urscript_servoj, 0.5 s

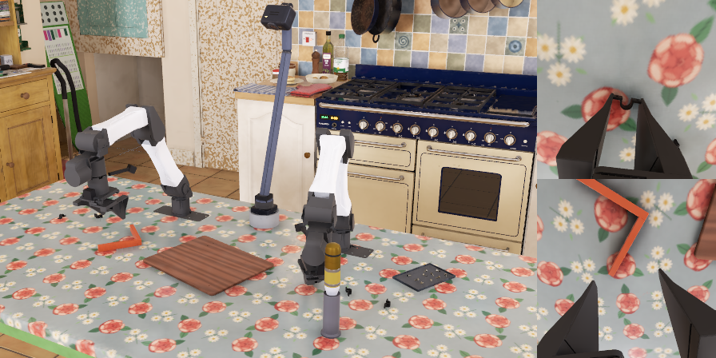R joints 1 30 68 87 90 0, 398 -294 880, -9 -1 -100, -2 100 -1, 75. L joints -14 20 108 62 85 26, 322 331 779, -14 -12 -98, -65 76 0, 32. Camera 1764 1012 1600, -83 -47 -32, -49 87 -1
servoj([0.0211, 0.5247, 1.1822, 1.5204, 1.5767, -0.0019]) # right
rq_move(0) # right
servoj([-0.2456, 0.3470, 1.8817, 1.0787, 1.4854, 0.4538]) # left
rq_move(146) # left

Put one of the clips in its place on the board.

servoj([-0.1151, -0.0295, 2.2399, 0.7342, 1.6895, 0.5798]) # left
rq_move(150) # left
